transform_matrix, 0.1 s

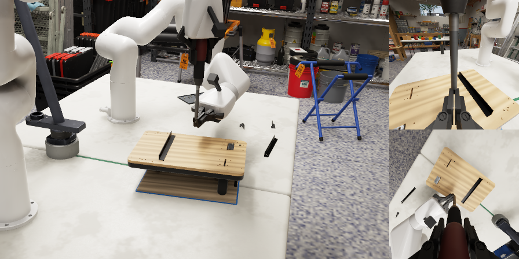R 423 23 359, 0 2 -100, -76 -64 -1, 33. L 427 50 164, -26 -95 -19, -96 27 0, 2. Camera 670 -1010 610, -22 89 -40, 96 26 5
right matrix: 0.645 -0.764 -0.001 0.423 -0.764 -0.645 0.019 0.023 -0.015 -0.012 -1.000 0.359; gripper: 0.033
left matrix: -0.046 -0.964 -0.264 0.427 -0.181 0.268 -0.946 0.050 0.982 0.004 -0.186 0.164; gripper: 0.002

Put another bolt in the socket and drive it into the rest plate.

right matrix: 0.645 -0.764 -0.008 0.422 -0.764 -0.645 0.014 0.023 -0.016 -0.003 -1.000 0.361; gripper: 0.000
left matrix: -0.045 -0.964 -0.262 0.427 -0.181 0.266 -0.947 0.050 0.982 0.005 -0.187 0.164; gripper: 0.016
